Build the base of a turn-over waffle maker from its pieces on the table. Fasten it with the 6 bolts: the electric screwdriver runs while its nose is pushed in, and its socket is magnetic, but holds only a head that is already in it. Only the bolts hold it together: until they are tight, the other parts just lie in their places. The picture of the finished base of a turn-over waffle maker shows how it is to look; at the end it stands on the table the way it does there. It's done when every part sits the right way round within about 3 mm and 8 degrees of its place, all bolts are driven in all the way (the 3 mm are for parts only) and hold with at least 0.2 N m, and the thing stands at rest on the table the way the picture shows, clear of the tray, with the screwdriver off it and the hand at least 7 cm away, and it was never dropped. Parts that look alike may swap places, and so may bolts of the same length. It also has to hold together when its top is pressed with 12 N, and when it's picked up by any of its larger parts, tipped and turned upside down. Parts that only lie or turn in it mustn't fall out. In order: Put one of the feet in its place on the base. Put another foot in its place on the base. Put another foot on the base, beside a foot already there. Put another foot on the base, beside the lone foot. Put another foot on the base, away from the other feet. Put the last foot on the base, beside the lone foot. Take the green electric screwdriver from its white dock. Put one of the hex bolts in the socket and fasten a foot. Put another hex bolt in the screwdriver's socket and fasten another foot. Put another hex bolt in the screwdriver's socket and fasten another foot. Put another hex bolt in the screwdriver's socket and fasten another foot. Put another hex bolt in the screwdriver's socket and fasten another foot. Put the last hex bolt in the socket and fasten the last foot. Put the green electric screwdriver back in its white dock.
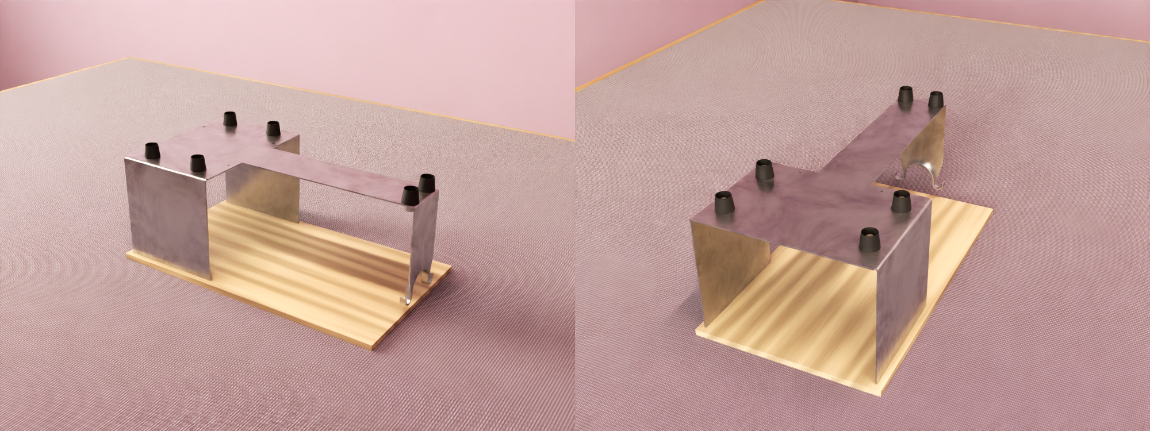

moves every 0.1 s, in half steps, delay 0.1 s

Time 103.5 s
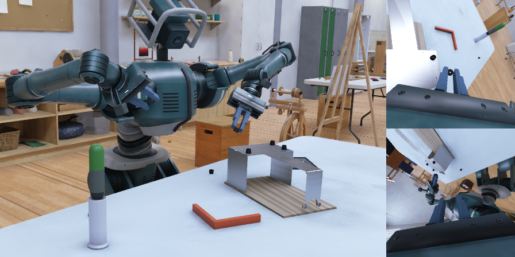C511 R472545552556549567427567513027e386540564 L533570600467570436409459503014e585517702

R417564456499512535500e481474525 L505520512514518456500
R421568458497512535500 L505520510514518458500
R427576459497514535500 L502522507513516466500
R434582464497516535500 L501518504510514476500
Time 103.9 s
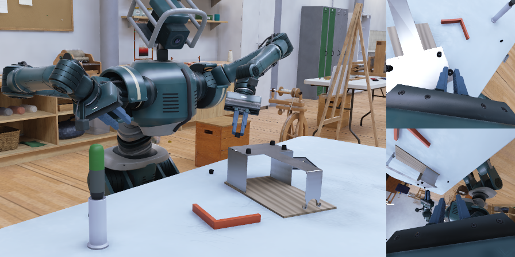C511 R456557543549561562415549519027e382534570 L534574602482582446402486512014e581509696

R443590469495518534500 L501514504507508485500
R452594472496518532500 L499508504505504491500
R461598477496520532500 L497504501
R468600481494520532500 L498502499
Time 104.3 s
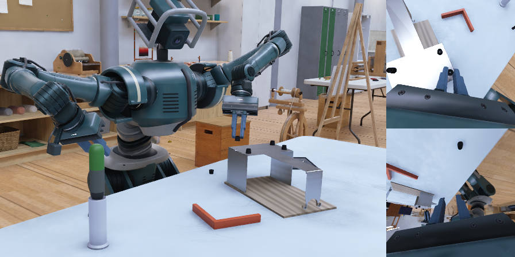C511 R443576536540574555409527530027e381530572 L534577603489587452402498518014e578506692

R479600487493520529500
R486598491494518525500
R489588494493516521500
R492572498495512515500
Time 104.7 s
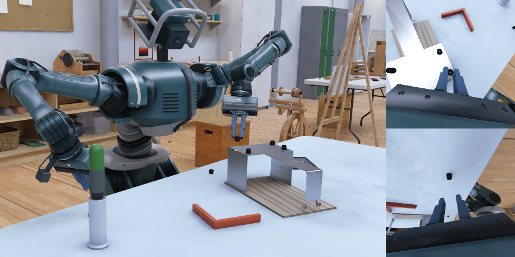C511 R437600533530584546411508544027e382530571 L534577603489588453402498518014e578506692

R496546501497506510500
R497526501499502504500
R500510500
hold
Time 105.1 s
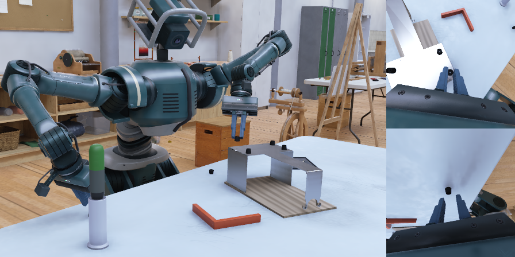C511 R436609533527586543412503548027e383532569 L534577603489587453402498518014e578506692

hold
hold
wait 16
R500506500 L500506500
R501514498 L502512501
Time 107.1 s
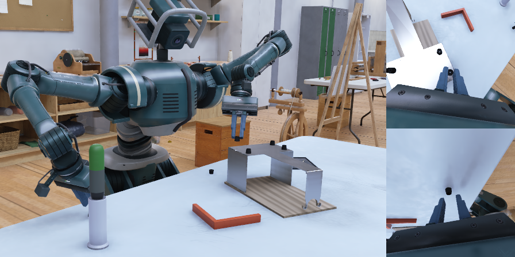C511 R436609533527586543412504548027e383532569 L534577603489587453402498518014e578506692

R501518498 L500518500
R498516499 L500520500
R498514499 L502518501
R500512500 L502514501
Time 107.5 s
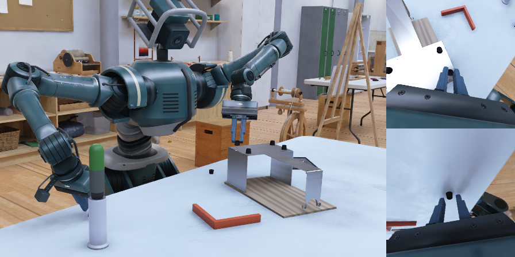C511 R436612532527586543412504548027e384533568 L534581603489588453402498518014e579508690

R502508501 L502510501
R504502501 L500508500
R502500501 L500506500
hold
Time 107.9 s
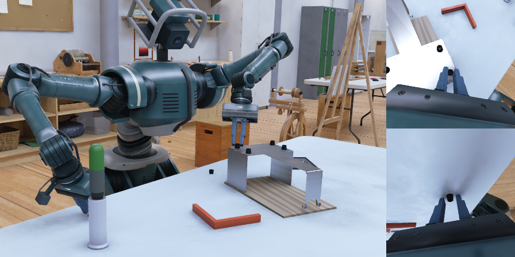C511 R436614532527586543412504548027e384534567 L534583603489587453402498518014e579509690

hold
R500500500500500500485
hold
hold
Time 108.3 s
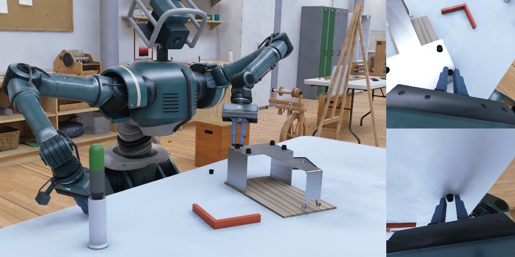C511 R436614532527586543412504548021e384534567 L534583603489587452402498518014e579509690

hold
L502502501500500500514
L502502501500500500509
hold
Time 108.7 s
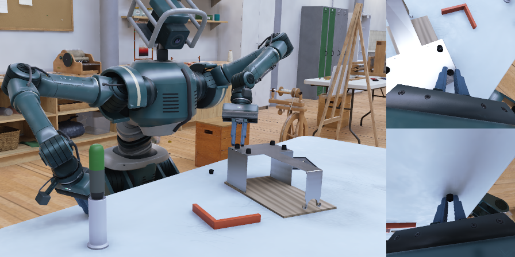C511 R436614532527586543412504548015e384534567 L535583603489587452402498518022e579509690

hold
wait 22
R499496497 L499496502e497492503
R497490495 L501490504
R499478491500502500500 L501484511502500501500
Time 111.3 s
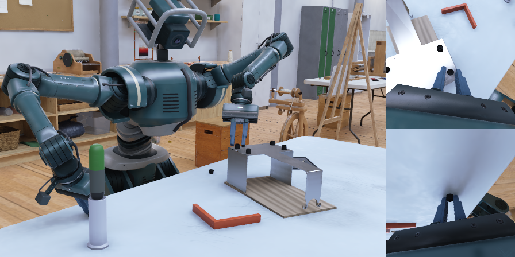C511 R436614532527586543412504548015e384534567 L535583604489587452402498518023e579508690

R503464490499504502500 L499480516505498504500
R515448492499504502500 L492484525513494506500
R531436495500506500500 L485490533520492509505
R553434498498510499500 L477502537529488514500
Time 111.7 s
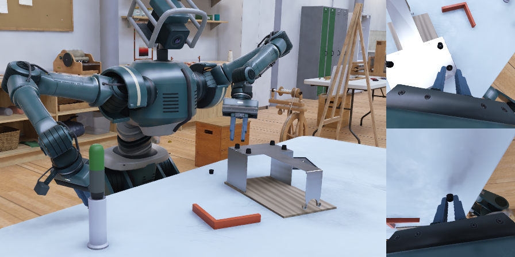C511 R437606530527587542413503550015e383532568 L534579607488589456401495516023e579507693

R575434503498514499500 L472514541537482516500
R592444507499514502500 L469524543541480516500e490496467
R602456510500514500500 L470526541542480514500
R604466511500514500500 L470530541542480512500
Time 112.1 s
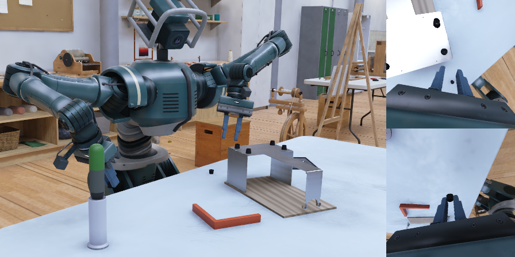C511 R452592531530588538418503557015e385534567 L528582616482596478402482501028e578506690

R599472511500514500500 L470534541543480510500
R599476507500514500500 L472536539544478506500
R603478506500514500500 L474536536545478504500e483510448
R609480508500514500500 L476538534545478504500
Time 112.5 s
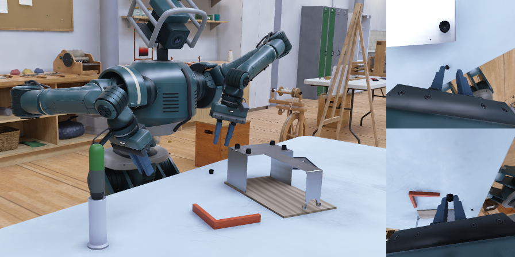C511 R473586533533588535424503565015e393548557 L522589624477597506405478479028e575508680

R611480513498514499500 L481542532546480502500
R611480515498514499500e593540465 L487546527542482499500
R610480517501514498500 L489548522539482498500
R609482514501514498500 L491544514533486496500e483530450
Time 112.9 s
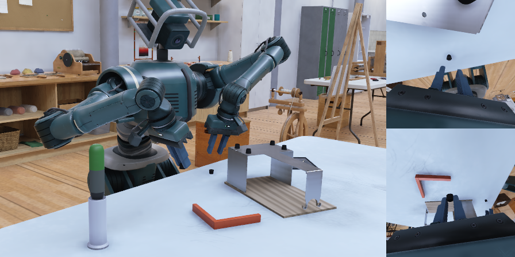C511 R496581536536588531431503572015e413563548 L518598631472590534410488459028e572513668

R603486513501514498500 L495538509525490495500
R603488513499514497500 L496530505516494497500
R608488512498516499500 L499522504508496501500
R608488512500514500500 L499512502
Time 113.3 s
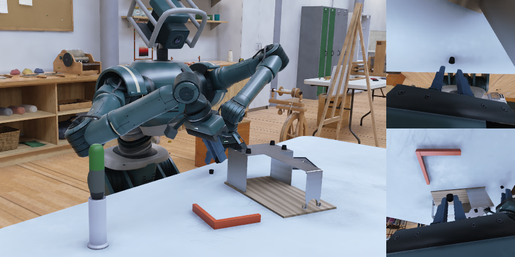C511 R519578539540588527439503579015e434566544 L517606633471583548413499450028e569519659

R605488513501514498500
R605492513499514497500
R610496511499514497500
R612498511501514498500
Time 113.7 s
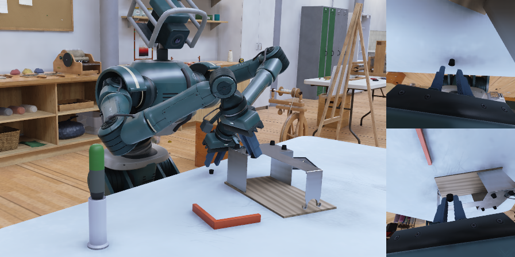C511 R539575542542588524446503584015e455564545 L517608633470582549414499449028e570521659

R612498511501514496500
R610500511501514496500
R606504511501514498500
R592510509499512497500
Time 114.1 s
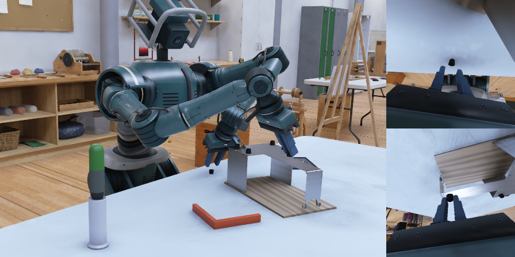C511 R565575545545587520456503590015e475559551 L517607633470582549414499449028e570521659

R572514505499510497500
R547514498501508498500
R523512499
R509508499
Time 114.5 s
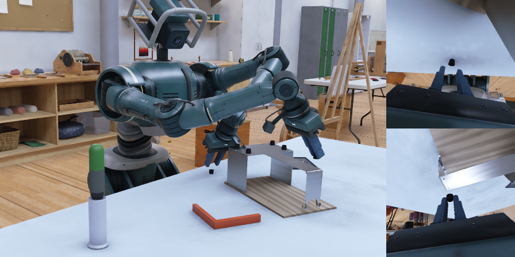C511 R580576547547587516462503592015e488554559 L517607633470582549414499449028e570521659

hold
hold
hold
hold
hold
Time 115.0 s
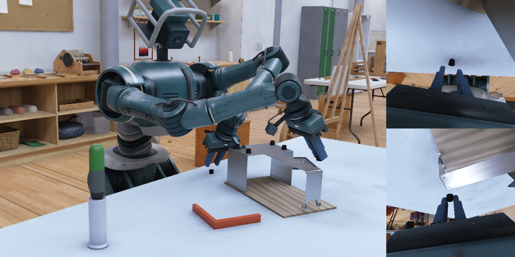C511 R582578547547587516463503593015e489554560 L517607633470582549414499449028e570521659

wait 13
R500502500 L501504498
R500508500 L501512498
R500514500 L501518498
R500518500 L502518501
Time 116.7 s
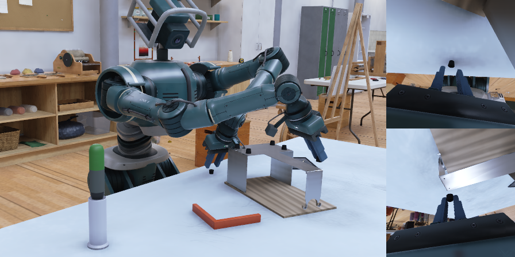C511 R582579547547587516463503593015e489555560 L517609633470582549414499449028e570521659

R497518501 L502516501
R497516501 L502514501
R498514499 L500512500
R500510500
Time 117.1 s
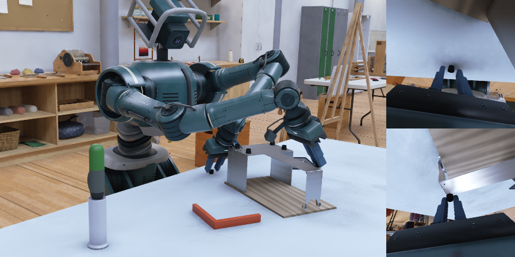C511 R582583547547587516463503593015e488557560 L517612633470582549414499449028e570524658

R500506500 L500504500
hold
L500500500
L500498500501500498484
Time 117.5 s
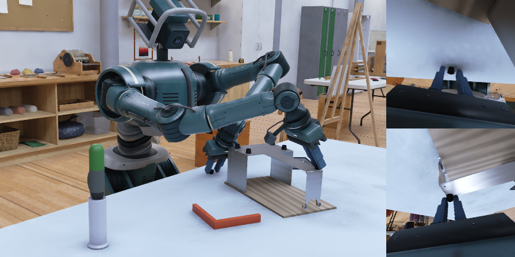C511 R582584547547587516463503593015e488558560 L517613633470582549414499449028e570525657

hold
L500500500500500500500
hold
R500502500500502500514
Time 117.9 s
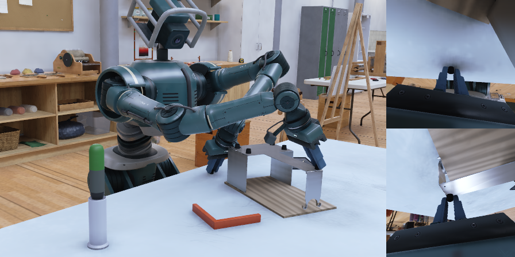C511 R582584547547587516463503593015e488558560 L517613633471582549414500449016e570524657

R500502500500502500508
L500500500500500500495
hold
hold
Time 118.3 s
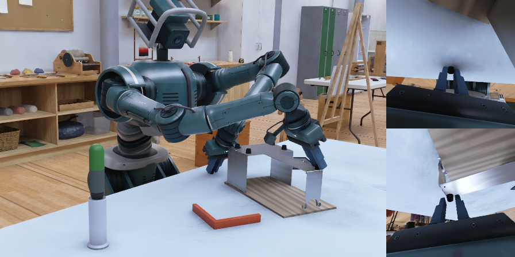C511 R582584547548587516464503593023e487558559 L517613633471582549414500449016e570524657

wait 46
L503494499498502499500
L509486497497504497500e494480504
L520474498492508493500
L528464499489512490500
R500498500 L540450494485514487500
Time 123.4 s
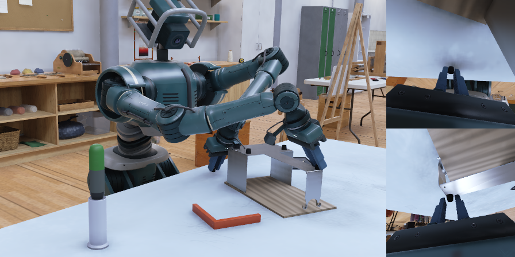C511 R582584547548587516464503593023e487558559 L519610633474584547412500452016e569520659

L547440490484518484500
L549436491482520484500e491440541
L548438495483520482500
L542446493484518484500
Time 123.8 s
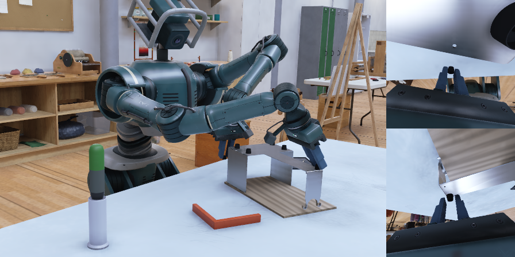C511 R582584547548587516464503593023e487558559 L527600631487591540408504462016e568509667

L533454494487516487500
L527466496490510491500
L519476500494506494500
L510486501497504497500
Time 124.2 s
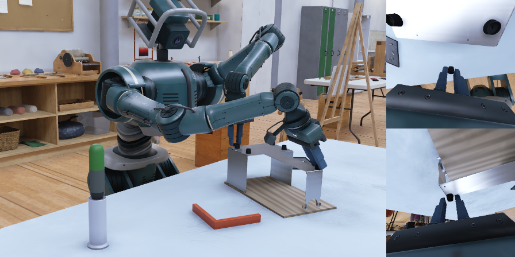C511 R582584547548587516464503593023e487558559 L536588630502596529404511473016e568501674

hold
hold
hold
hold
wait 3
